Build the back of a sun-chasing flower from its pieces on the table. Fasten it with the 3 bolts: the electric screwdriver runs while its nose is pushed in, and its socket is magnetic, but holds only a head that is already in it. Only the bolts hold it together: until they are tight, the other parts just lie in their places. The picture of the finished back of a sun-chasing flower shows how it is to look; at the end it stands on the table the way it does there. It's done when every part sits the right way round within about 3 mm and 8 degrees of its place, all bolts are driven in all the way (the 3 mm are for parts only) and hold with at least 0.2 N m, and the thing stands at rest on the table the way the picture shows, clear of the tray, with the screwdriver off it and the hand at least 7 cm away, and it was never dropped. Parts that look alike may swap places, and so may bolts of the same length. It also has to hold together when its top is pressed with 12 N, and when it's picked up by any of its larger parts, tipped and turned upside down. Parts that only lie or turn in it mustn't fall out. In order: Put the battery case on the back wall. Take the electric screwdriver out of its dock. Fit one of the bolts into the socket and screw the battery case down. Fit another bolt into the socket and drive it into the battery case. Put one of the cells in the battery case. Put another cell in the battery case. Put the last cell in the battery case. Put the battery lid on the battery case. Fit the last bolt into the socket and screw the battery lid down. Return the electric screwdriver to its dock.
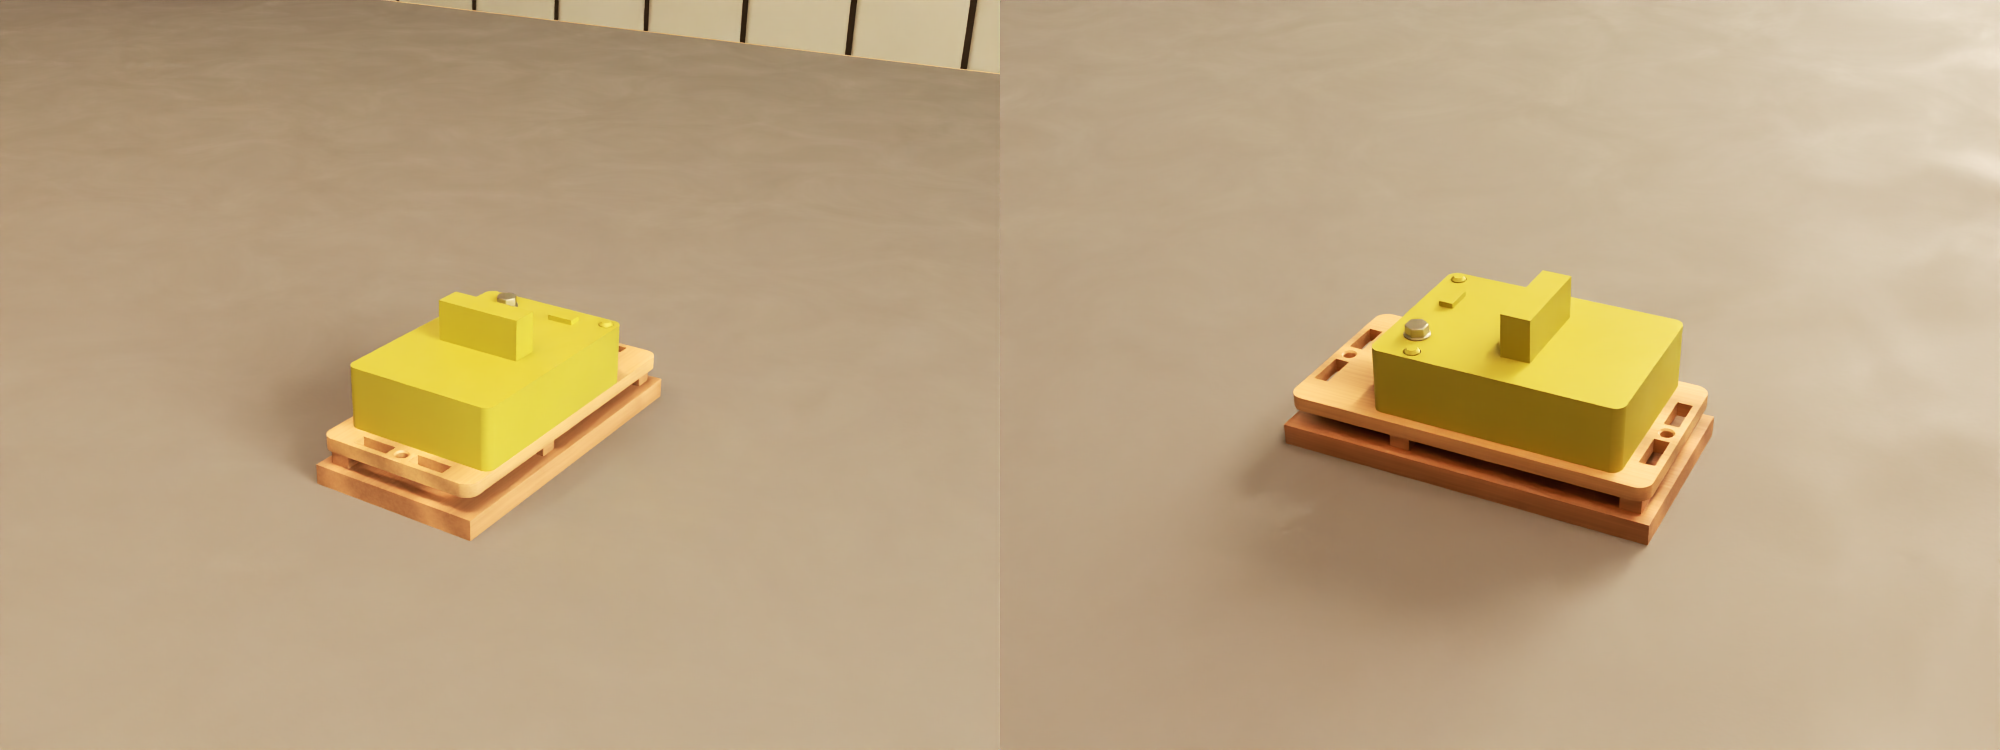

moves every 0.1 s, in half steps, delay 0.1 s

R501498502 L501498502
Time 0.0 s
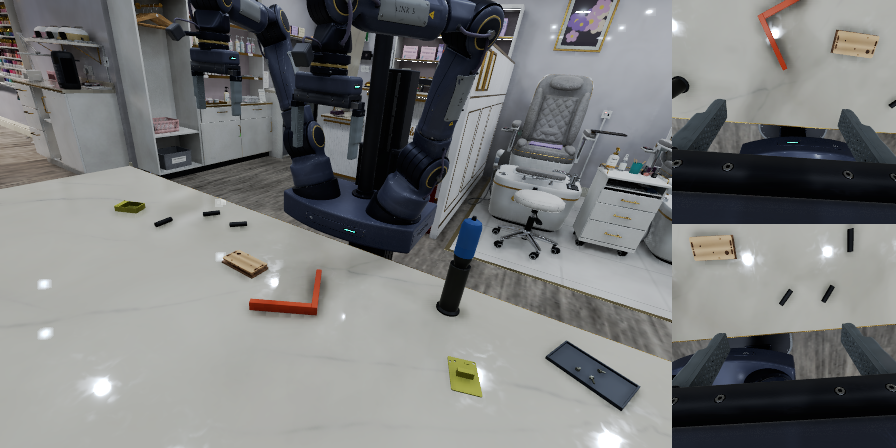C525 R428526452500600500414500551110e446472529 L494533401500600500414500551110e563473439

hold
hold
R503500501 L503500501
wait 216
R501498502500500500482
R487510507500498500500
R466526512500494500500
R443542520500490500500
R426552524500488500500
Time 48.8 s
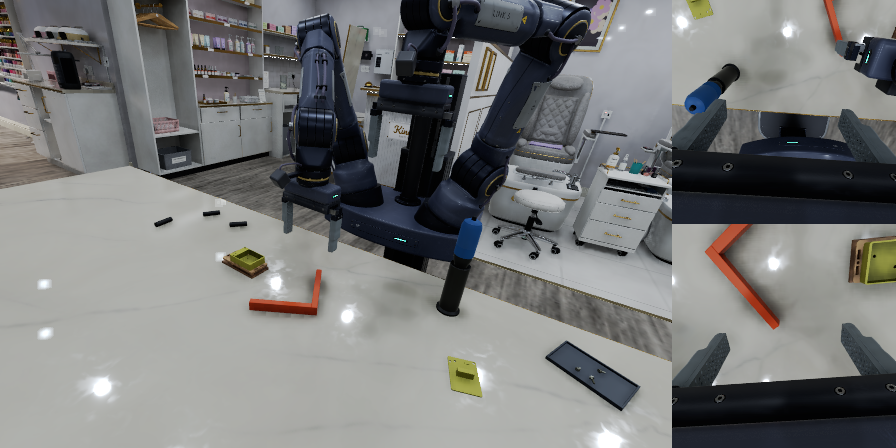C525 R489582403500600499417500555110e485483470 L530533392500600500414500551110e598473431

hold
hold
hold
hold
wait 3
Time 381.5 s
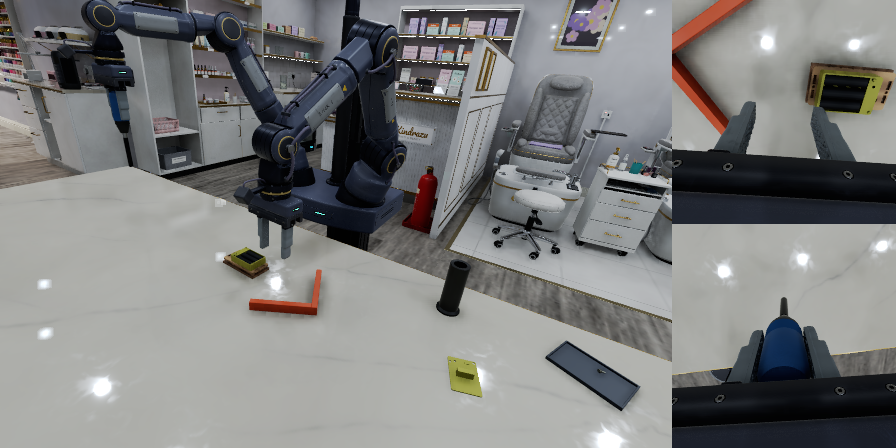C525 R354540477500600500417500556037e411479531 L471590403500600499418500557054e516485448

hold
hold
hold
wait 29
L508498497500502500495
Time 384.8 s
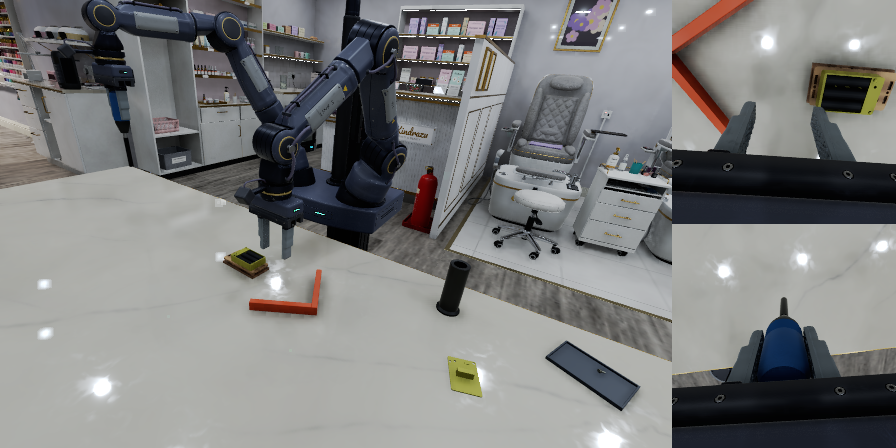C525 R354539477500600500417500556037e411479531 L471590402499600499418500557054e516485448

L526500484500510500500
L549500466500520500495
L573500449500530500500
L589500439500536500500
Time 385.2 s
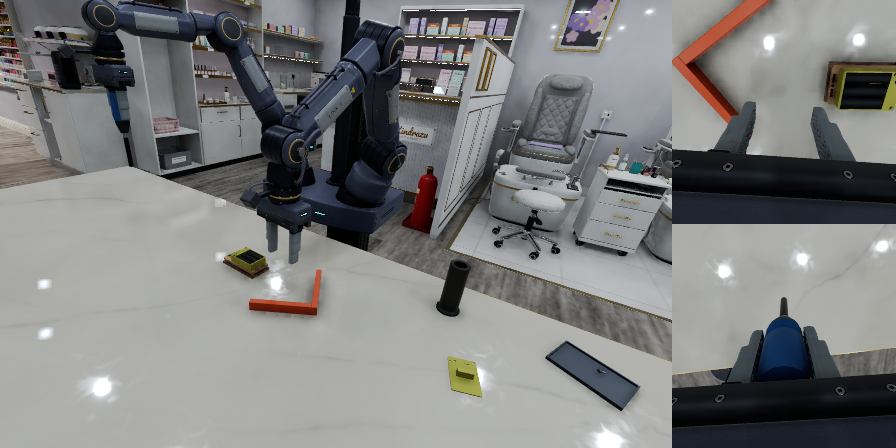C525 R354539477500600500417500556037e411479531 L478591398500600499424500564049e519486447

L595500437500538500495
L595500437500540500500
L596500436500540500500
L595500437500538500505
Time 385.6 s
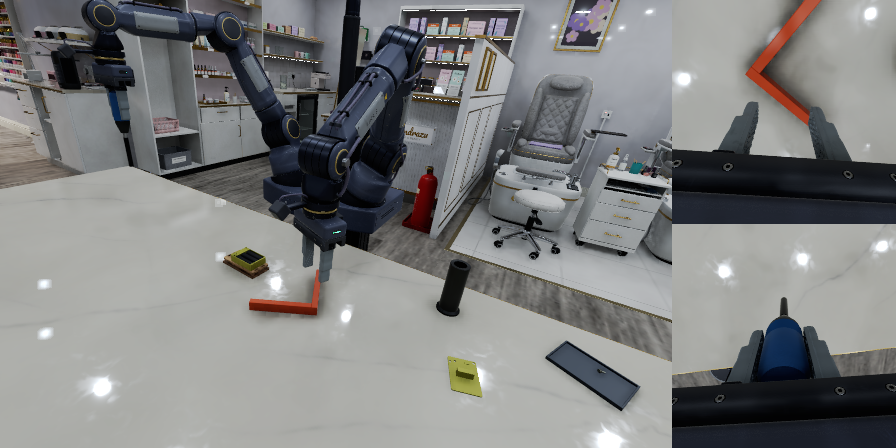C525 R354539477500600500417500556037e411479531 L497591384499600500444500583049e530488441

L596500435500538500500
L596502435500538500500
L596502436498540501500
L595502437498540501500
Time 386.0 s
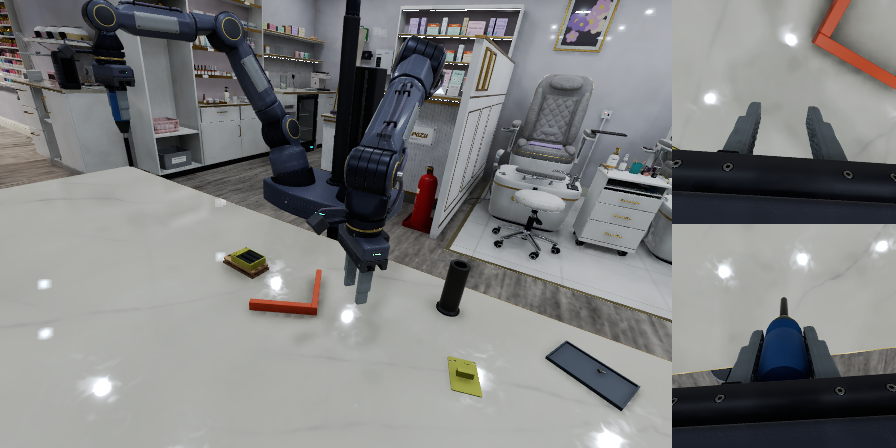C525 R354539476500600500417500556037e411479531 L516591371499600500468500595044e539493436

L596502435499540498500
L594502435499538498500
L592500436500538500500
L596502435498538501500
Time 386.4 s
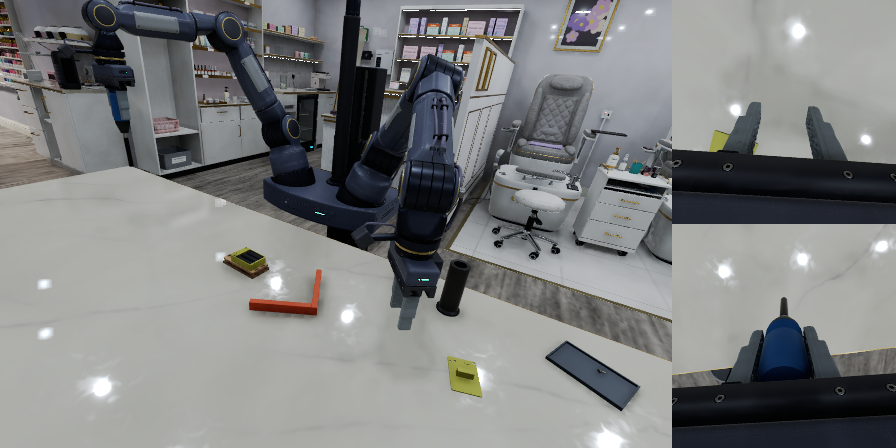C525 R354539476500600500417500556037e411479531 L535592357500600500495500600044e547501429

L591508438498538501500
L579514447499532498500
L550526468499520498500
L521534486
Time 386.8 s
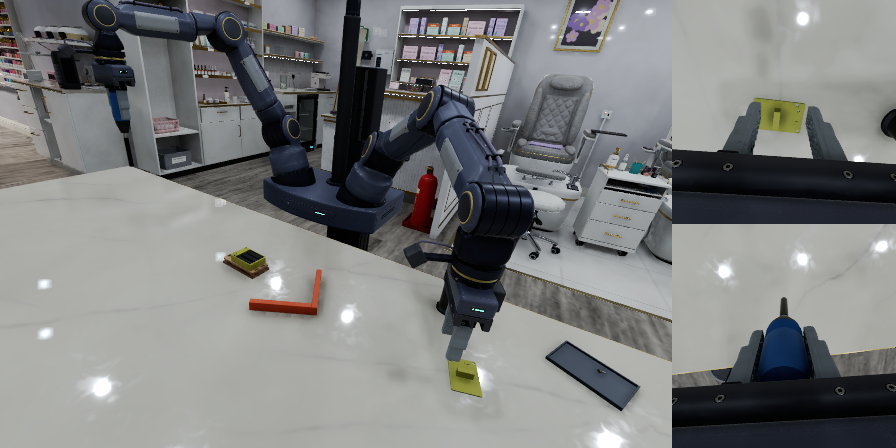C525 R354539476500600500417500556037e411479531 L552594345500600500520500598044e553514422

L502524499498502501500
hold
L501498502
hold
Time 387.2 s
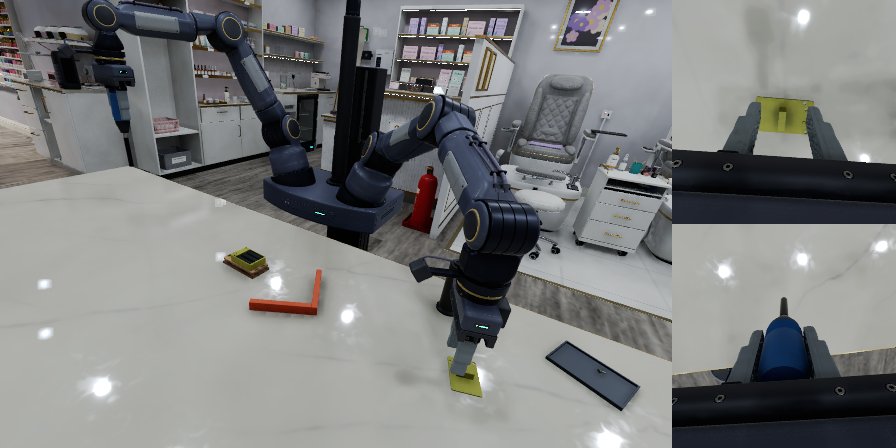C525 R354539476500600500417500556037e411479531 L554598345500600500521500598044e554518420

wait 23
L503500501500500500495
L511506500
L520514497500500500495
L526522495
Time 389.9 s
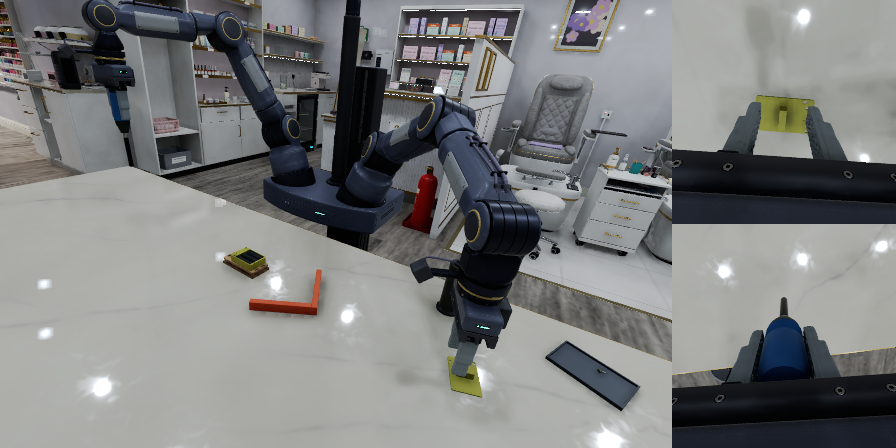C525 R354539476500600500417500556037e411479531 L554599344500600500521500598044e554519420

L524528496500500500495
L516528498
L507522502500500500495
L501510502
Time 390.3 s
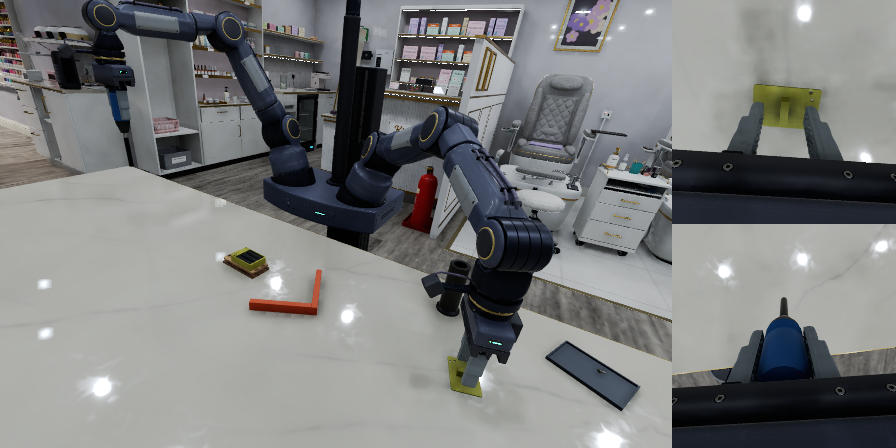C525 R354539476500600500417500556037e411479531 L559604343500600500521500598039e556523419

L501504502500500500495
hold
L501498502498500501495
hold
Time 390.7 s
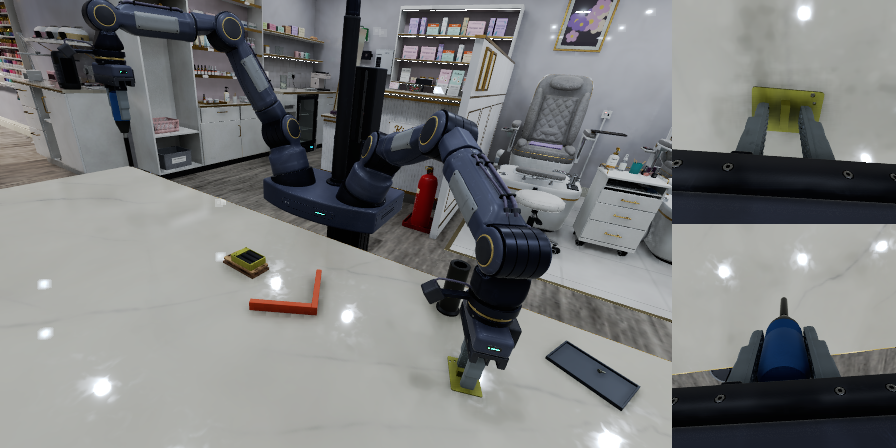C525 R354539476500600500417500556037e411479531 L559606343500600500521500598029e556525418

L501496502500500500495
hold
L499498503500500500495
hold
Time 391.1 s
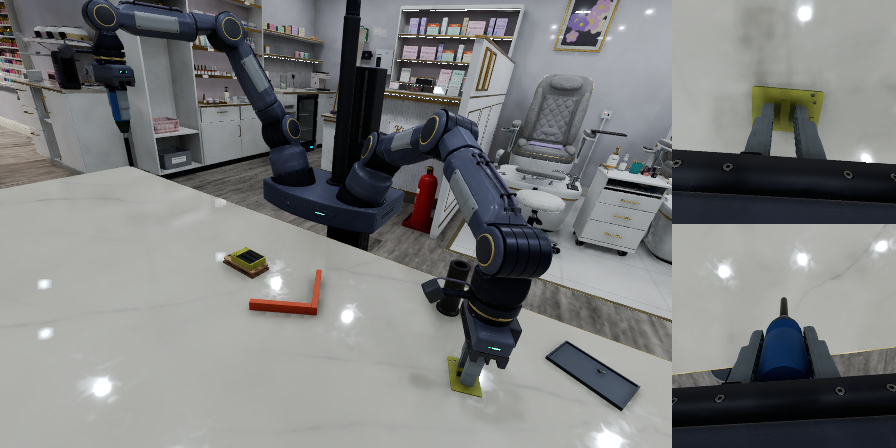C525 R354539476500600500417500556037e411479531 L559606343499600500521500598019e556524418

L501498502500500500495
L501498502
L501498502500500500497
hold
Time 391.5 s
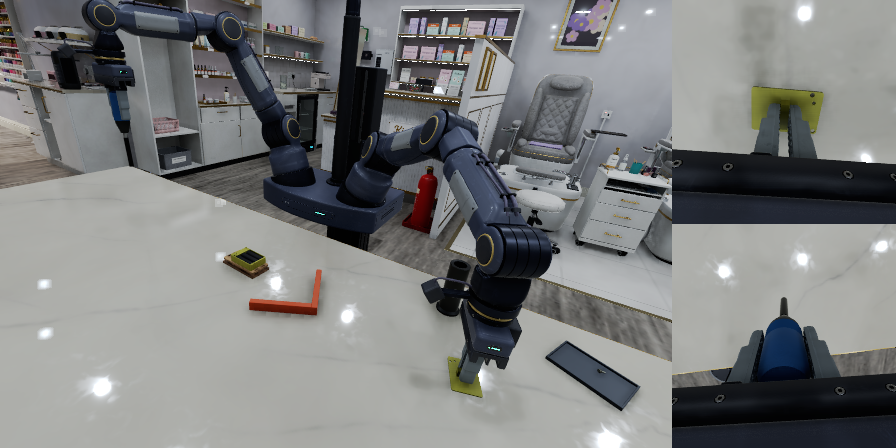C525 R354539476500600500417500556037e411479531 L559606343499600500521500598008e556524418

hold
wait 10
L499490503
L499472503
L496446506500498500500
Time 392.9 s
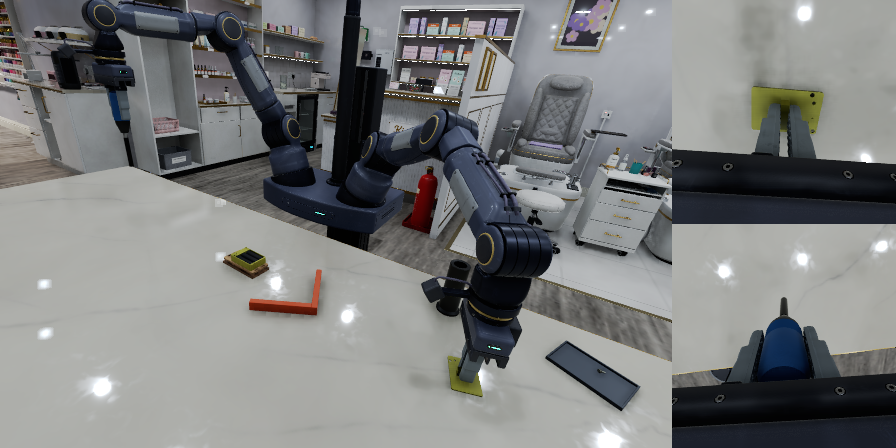C525 R354539476500600500417500556037e411479531 L559605343499600500521500598007e556524418

L486420509500496500500
L466414518500490500500
L441424531500482500500
L420448545500476500500
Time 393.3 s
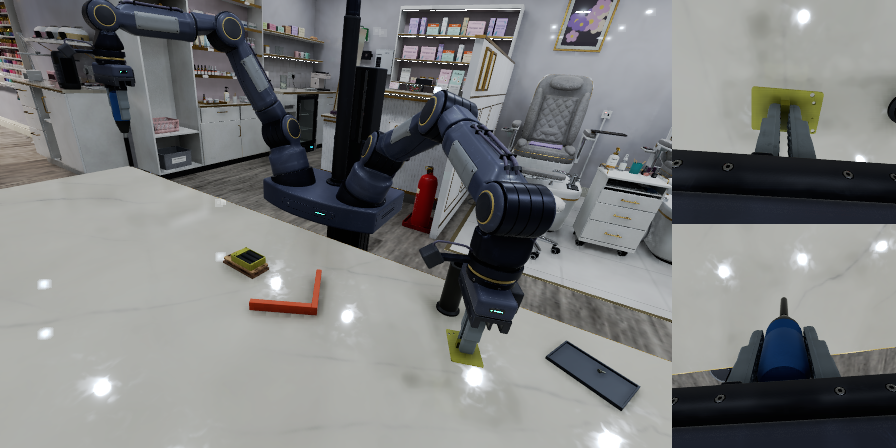C525 R354539476500600500417500556037e411479531 L554590345499600500517500599007e555516422

L407470554500472500500
L403486555500470500500
L398492555500468500500
L400494552500470500500
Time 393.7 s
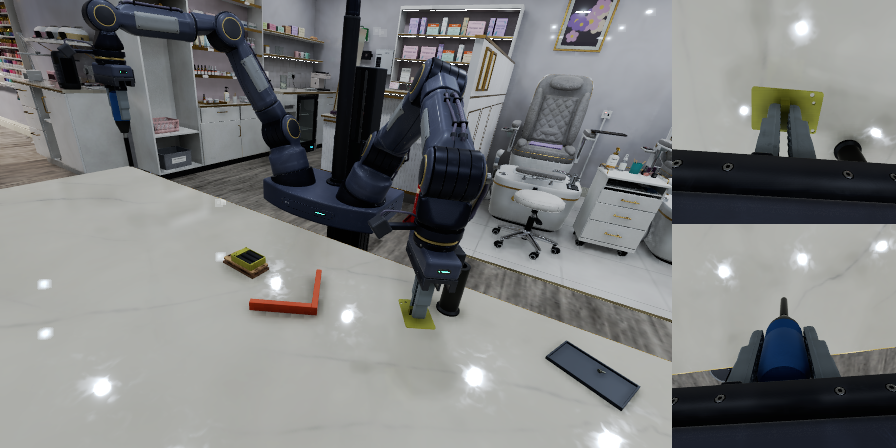C525 R354539476500600500417500556037e411479531 L535585356500600499496501600007e549502429

L400494554500470500500
L402494553501470502500
L403496555501468502500
L399498557501468502500
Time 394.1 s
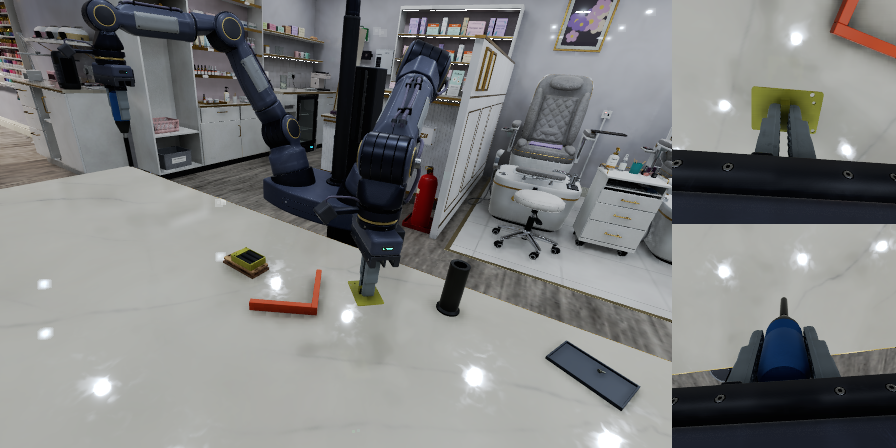C525 R354539476500600500417500556037e411479531 L515584366499600499475501597007e541495434

L400498554500470500500
L402496553502470499500
L402494553502470499500
L400494554501468502500
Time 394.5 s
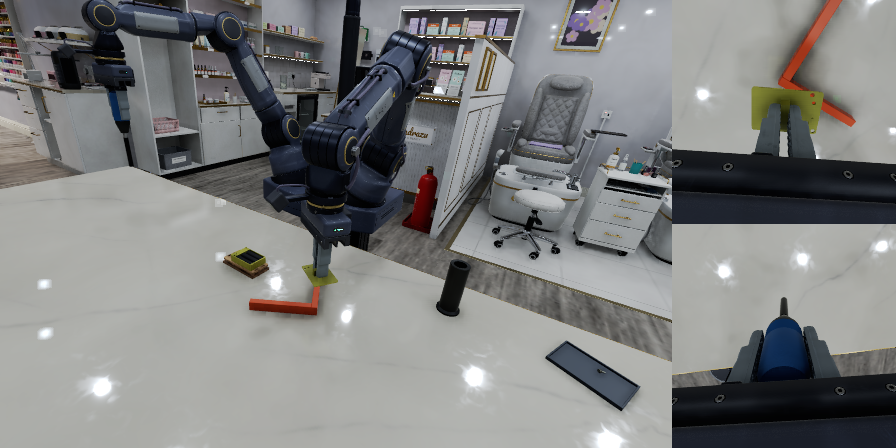C525 R354539477500600500417500556037e411479531 L494584377500600500454500589007e532491438

L402496553501470502500
L402496553500470500500
L400498554500470500500
L402496553500470500500
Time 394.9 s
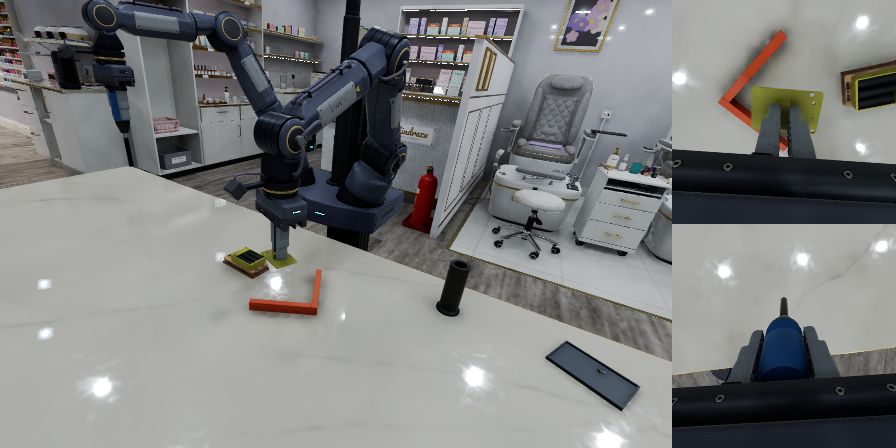C525 R354539477500600500417500556037e411479531 L474583388500600500436500577007e521489441

L402498553501470502500
L407502550501470502500
L420518545501474502500
L442534533500482500500
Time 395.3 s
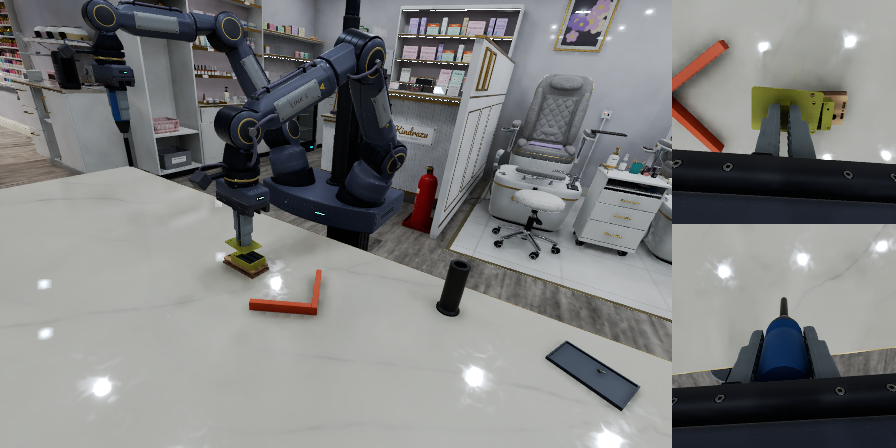C525 R354539477500600500417500556037e411479531 L454584398499600500421499562007e509491445

L472542518500490500500
L494536506
L504520501
hold
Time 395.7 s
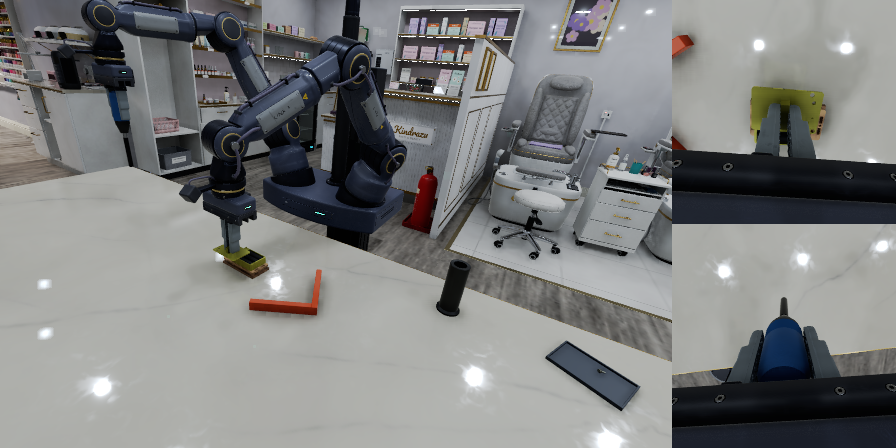C525 R354539477500600500417500556037e411479531 L448591402500600500417500556007e502494445

hold
hold
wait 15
L506498504
L514500516
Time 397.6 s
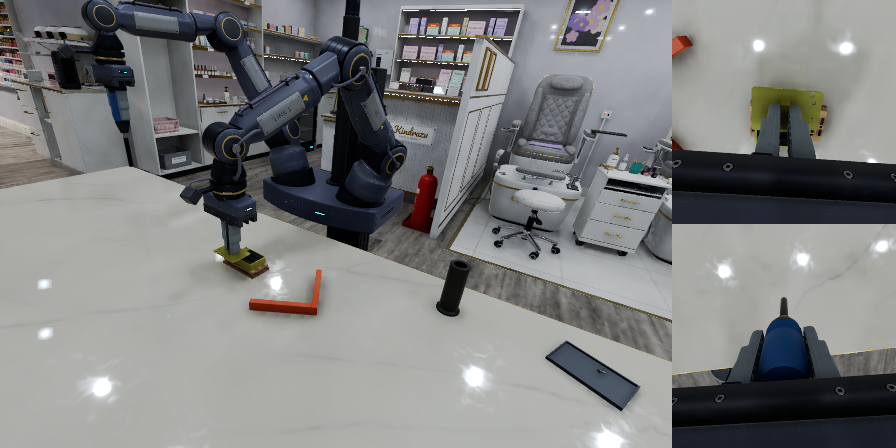C525 R354539477500600500417500556037e411479531 L448592402499600500417499557007e502495445

L523502528
L532508542
L532512542
L521518531501500497500
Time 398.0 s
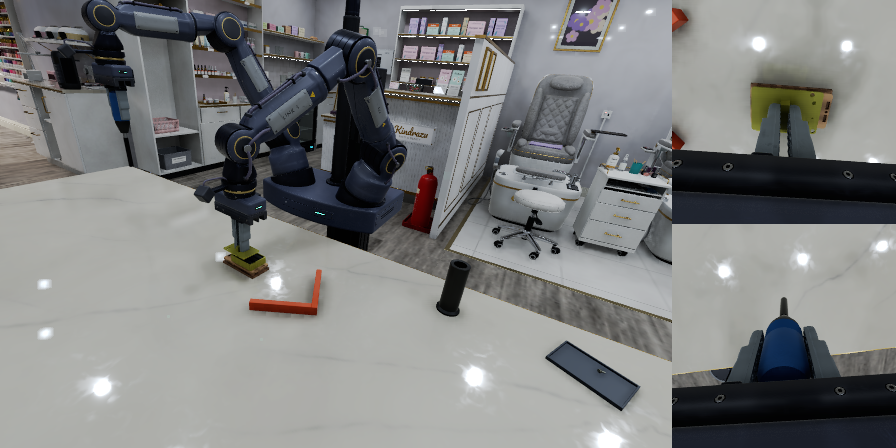C525 R354539477500600500417500556037e411479531 L453593408499600500418499557007e504491447

L510518516
L504512505
hold
hold
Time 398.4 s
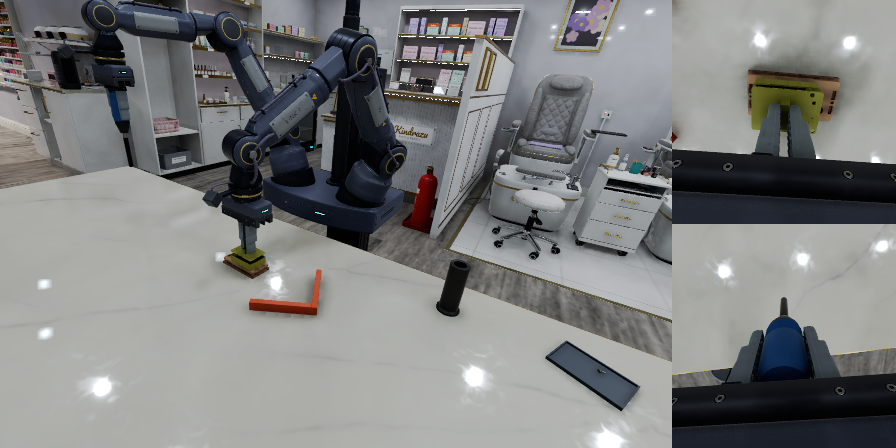C525 R354539477500600500417500556037e411479531 L455596411501600501418500557007e505490448

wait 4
L502502499
L502504499
L502504499
L501504502
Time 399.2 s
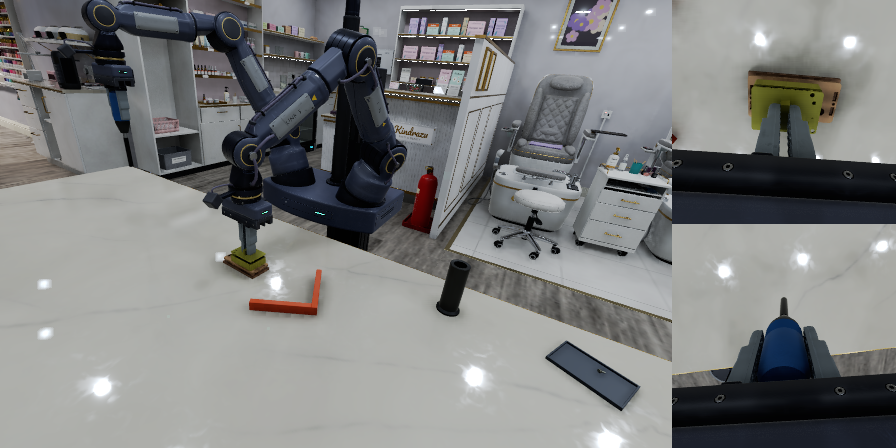C525 R354539477500600500417500556037e411479531 L455597410501600501418500557007e504491448

L501506502
L503506501
L502506499
L503506501
